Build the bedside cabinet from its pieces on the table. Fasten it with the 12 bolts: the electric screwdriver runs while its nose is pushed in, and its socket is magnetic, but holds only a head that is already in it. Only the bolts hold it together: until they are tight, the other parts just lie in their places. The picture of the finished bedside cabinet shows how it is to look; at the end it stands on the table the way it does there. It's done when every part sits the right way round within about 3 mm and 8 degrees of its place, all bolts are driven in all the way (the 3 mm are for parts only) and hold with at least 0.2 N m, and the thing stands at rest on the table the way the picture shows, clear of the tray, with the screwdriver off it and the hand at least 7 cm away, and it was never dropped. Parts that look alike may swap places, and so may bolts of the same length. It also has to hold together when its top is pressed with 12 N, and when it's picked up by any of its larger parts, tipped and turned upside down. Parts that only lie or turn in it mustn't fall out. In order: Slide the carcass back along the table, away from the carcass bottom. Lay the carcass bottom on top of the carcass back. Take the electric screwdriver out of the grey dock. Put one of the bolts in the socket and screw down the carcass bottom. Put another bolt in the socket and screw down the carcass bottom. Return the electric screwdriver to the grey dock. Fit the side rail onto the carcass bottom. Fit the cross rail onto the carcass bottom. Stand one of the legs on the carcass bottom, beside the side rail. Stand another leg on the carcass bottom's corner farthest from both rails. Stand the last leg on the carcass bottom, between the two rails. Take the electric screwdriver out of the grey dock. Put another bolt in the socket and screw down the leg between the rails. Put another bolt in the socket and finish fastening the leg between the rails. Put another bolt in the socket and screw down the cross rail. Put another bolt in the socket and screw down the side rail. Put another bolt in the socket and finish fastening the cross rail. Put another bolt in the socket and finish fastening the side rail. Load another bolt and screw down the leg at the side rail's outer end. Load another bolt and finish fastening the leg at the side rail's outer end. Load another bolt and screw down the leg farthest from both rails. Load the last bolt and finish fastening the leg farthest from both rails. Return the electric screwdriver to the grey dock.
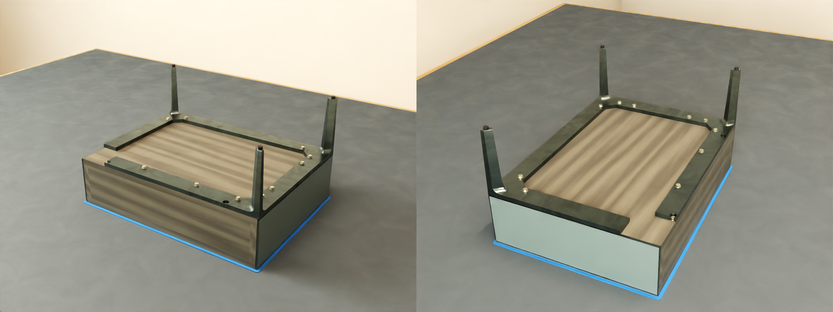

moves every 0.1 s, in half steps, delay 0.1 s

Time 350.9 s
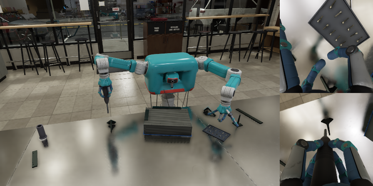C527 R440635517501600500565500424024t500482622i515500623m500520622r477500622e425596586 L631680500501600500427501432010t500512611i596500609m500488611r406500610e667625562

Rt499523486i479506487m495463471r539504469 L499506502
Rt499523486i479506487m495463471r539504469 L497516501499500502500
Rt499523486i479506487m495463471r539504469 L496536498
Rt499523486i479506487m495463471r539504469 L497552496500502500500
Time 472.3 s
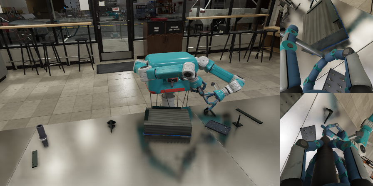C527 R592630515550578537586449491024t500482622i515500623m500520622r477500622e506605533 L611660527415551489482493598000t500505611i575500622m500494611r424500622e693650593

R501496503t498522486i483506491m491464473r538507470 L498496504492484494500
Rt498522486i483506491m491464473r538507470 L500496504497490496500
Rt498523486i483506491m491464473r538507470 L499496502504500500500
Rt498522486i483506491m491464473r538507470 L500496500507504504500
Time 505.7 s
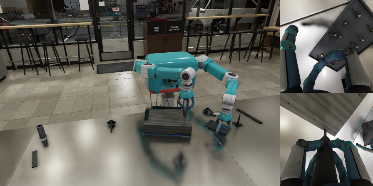C527 R564645488502600501595498468024t500482622i515500622m500520622r477500622e510602535 L633691495500600499436500577000t500505611i575500622m500494611r425500622e662632561

Rt498523486i483505491m491464473r538506471 Lr501500500
Rt498523486i483505491m491464473r538506471
Rt498523486i483505491m491464473r538506471
Rt498523486i483505491m491464473r538506471
Rt498523486i483505491m491464473r538506471
Rt498523486i483505491m491464473r538506471
Rt498523486i483505491m491464473r538506471
Rt498523486i483505491m491464473r538506471
Rt498523486i483505491m491464473r538506471
Rt498523486i483505491m491464473r538506471
Rt498523486i483505491m491464473r538506471
Rt498523486i483505491m491464473r538506471
Rt498523486i483505491m491464473r538506471 L499494502
Rt498523486i483505491m491464473r538506471 L500486504499502502500
Rt498523486i483505491m491464473r538506471 L497480510496504507500
Rt498523486i483505491m491464473r538506471 L493480519494506515500
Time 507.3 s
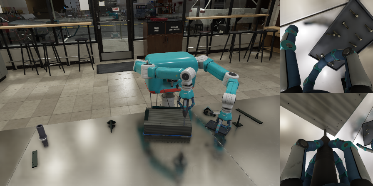C527 R564645488502600501595498468024t500482622i515500622m500520622r477500622e510602535 L632689496498600498437500578000t500505611i575500622m500494611r425500622e665632562

Rt498523486i483505491m491464473r538506471 L486480527491510522500
Rt498523486i483505492m491464473r538506471 L483474532489514526500
Rt498523486i484505492m491464473r538506471 L484472535490514528500
Rt498523486i483505491m491464473r538506471 L484472535490514528500
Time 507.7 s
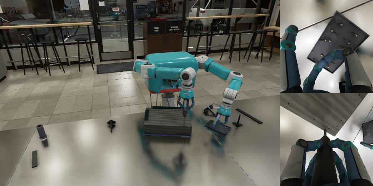C527 R564645488502600501595498468024t500482622i515500623m500520622r477500622e510602535 L629685502482598492444496583000t500505611i575500622m500494611r425500622e673633567

Rt498523486i483505491m491464473r538506471 L484472535488514528500
Rt498523486i483505491m491464473r538506471 L484472535487514529500
Rt498523486i483505491m491464473r538506471 L484472535487514529500
Rt498523486i483505491m491464473r538506471 L487472534488514528500
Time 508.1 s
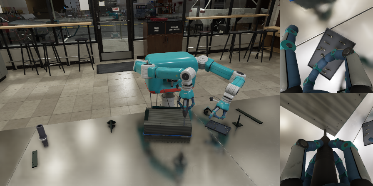C527 R564645488502600501595498468024t500482622i515500623m500520622r477500622e510602535 L624678510457589485456494589000t500505611i575500622m500494611r425500622e686637578

Rt498523486i483505491m491464473r538506471 L487474534488514528500
Rt498523486i483505491m491464473r538506471 L484474535490514528500
Rt498523486i483505491m491464473r538506471 L483472536490514528500
Rt498523486i483505491m491464473r538506471 L482472534488514528500
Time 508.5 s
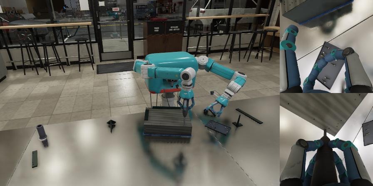C527 R564645488502600501595498468024t500482622i515500623m500520622r477500622e510602535 L621672518438577483467494594000t500505611i575500622m500494611r425500622e692641587

Rt498523486i483505491m491464473r538506471 L481476533488514528500
Rt498523486i483505491m491464473r538506471 L481478533488514528500
Rt498523486i483505491m491464473r538506471 L483478532488514528500
Rt498523486i483505491m491464473r538506471 L487478529489514526500
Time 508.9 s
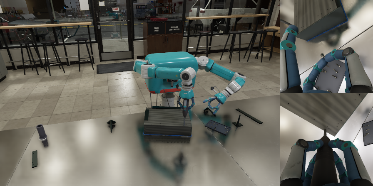C527 R564645488502600501595498468024t500482622i515500623m500520622r477500622e510602535 L616667525422560484478498597000t500505610i575500622m500494611r425500622e695647594

Rt498523486i483505491m491464473r538506471 L489482521492510520500
Rt498523486i483505491m491464473r538506471 L493486514495506513500
Rt498523486i483505491m491464473r538506471 L496492507498504508500
Rt498523486i483505491m491464473r538506471
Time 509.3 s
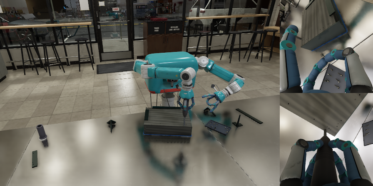C527 R564645488502600501595498468024t500482622i515500623m500520622r477500622e510602535 L614664528415551485483500599000t500505611i575500622m500494611r425500622e695651597

Rt498523486i483505491m491464473r538506471
Rt498523486i483505491m491464473r538506471
Rt498523486i483505491m491464473r538506471
Rt498523486i483505491m491464473r538506471
Rt498523486i483505491m491464473r538506471
Rt498523486i483505491m491464473r538506471
Rt498523486i483505491m491464473r538506471
Rt498523486i483505491m491464473r538506471
Rt498523486i483505491m491464473r538506471
Rt498523486i483505491m491464473r538506471
Rt498523486i483505491m491464473r538506471
Rt498523486i483505491m491464473r538506471
Rt498523486i483505491m491464473r538506471
Rt498523486i483505491m491464473r538506471
Rt498523486i483505491m491464473r538506471
Rt498523486i483505491m491464473r538506471
R498512499t498523486i483505491m491464473r538506471
R498500499t498523486i483505491m491464473r538506471
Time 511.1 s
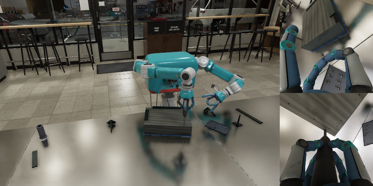C527 R564645488502600501595498468024t500482622i515500623m500520622r477500622e510602535 L614664528415550486483500599000t500505611i575500622m500494611r425500622e695651597

R499484502t498523486i483505491m491464473r538506471
R503464506501498498500t498523486i483505491m491464473r538506471 L499496502
R508452511501492494500t498523486i483505491m491464473r538506471
R516456522502482488500t498523486i483505491m491464473r538506471
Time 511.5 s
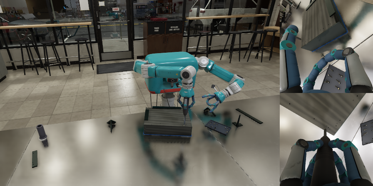C527 R565639488504600502595497470024t500482622i515500623m500520622r477500622e511599535 L614664528415550486484500599000t500505611i575500622m500494611r425500622e695651597

R522476527503476481500t498523486i483505491m491464473r538506471
R525484526504474479500t498523486i483505491m491464473r538506471
R525482526504474479500t498523486i483505491m491464473r538506471
R527482530504474479500t498523486i483505491m491464473r538506471
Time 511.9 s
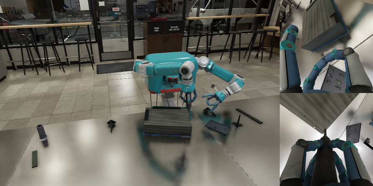C527 R571636494518598507598483489024t500482622i515500623m500520622r477500622e507600534 L614664528415550486483500599000t500505611i575500622m500494611r425500622e695651597

R525482531504474479500t498523486i483504491m491464473r538506471
R521482529504474479500t498523486i483504491m491464473r538506471
R523482530504474479500t498523486i483504491m491464473r538506471e488506498
R525482529502474479500t498523486i483504491m491464473r538506471
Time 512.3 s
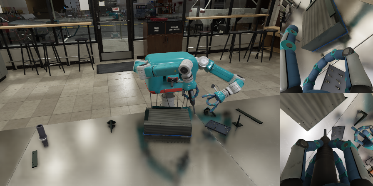C527 R576633499529595514595470505024t500482622i515500623m500520622r477500622e505601534 L614664528415550486483500599000t500505611i575500622m500494611r425500622e695651597

R525480529502474479500t498523486i483504491m491464473r538506471
R525484529504474479500t498523486i483504491m491464473r538506471
R525480529504474479500t498523486i483504491m491464473r538506471
R525482529504474479500t498523486i483504491m491464473r538506471
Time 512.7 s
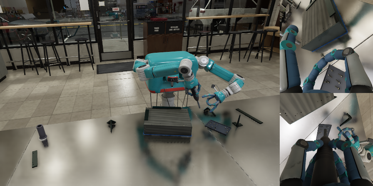C527 R583629506541588524585453524024t500482622i515500623m500520622r477500622e504604533 L614665528415550486483500599000t500505611i575500622m500494611r425500622e695650598

R526482527503474481500t498523486i483504491m491464473r538506471
R525486526503476481500t498523486i483504491m491464473r538506471
R519488524504480484500t498523486i483504491m491464473r538506471
R511490517501486489500t498523486i483504491m491464473r538506471
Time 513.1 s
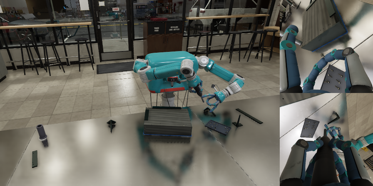C527 R588627512547581535572442537024t500482622i515500623m500520622r477500622e507607533 L614664528415550486483500599000t500505611i575500622m500494611r425500622e695650598

R508492511501492494500t498523486i483504491m491464473r538506471
Rt498523486i483504491m491464473r538506471
Rt498523486i483504491m491464473r538506471
Rt498523486i483504491m491464473r538506471
Rt498523486i483504491m491464473r538506471
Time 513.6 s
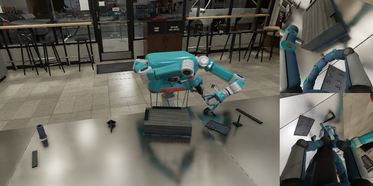C527 R589626513548579537569440539024t500482622i515500623m500520622r477500622e508608533 L614664528415550486483500599000t500505610i575500622m500494611r425500622e695650598

R499494502498498499500t498523486i483504491m491464473r538506471
Rt498523486i483504491m491464473r538506471
R499494502500500500500t498523486i483504491m491464473r538506471
Rt498523486i483504491m491464473r538506471
Rt498523486i483504491m491464473r538506471
Rt498523486i483504491m491464473r538506471
Rt498523486i483504491m491464473r538506471
